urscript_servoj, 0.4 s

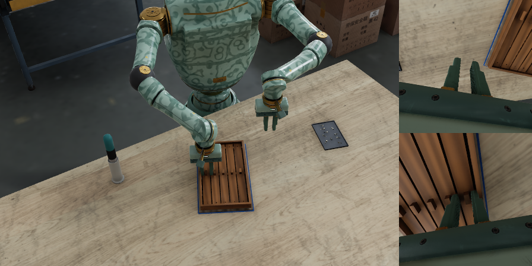R joints 97 23 -109 66 -109 82 32, 605 -175 33, 0 0 -100, -21 -98 0, 21. L joints 96 19 -85 81 121 -113 -94, 561 79 147, -1 -1 -100, -21 -98 1, 19. Torso joints 254. Base. Camera 1769 -417 1374, -71 14 -69, 24 97 -5
servoj([1.6938, 0.4051, -1.8986, 1.1590, -1.9010, 1.4398, 0.5504]) # right
rq_move(206) # right
servoj([1.6799, 0.3374, -1.4862, 1.4069, 2.1199, -1.9652, -1.6479]) # left
rq_move(212) # left
set_torso([0.254])
set_base([0.000, 0.000, 0.0000])

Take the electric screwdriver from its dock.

servoj([1.6939, 0.4087, -1.9008, 1.1607, -1.9024, 1.4409, 0.5507]) # right
rq_move(221) # right
set_base([0.000, 0.000, -0.0007])
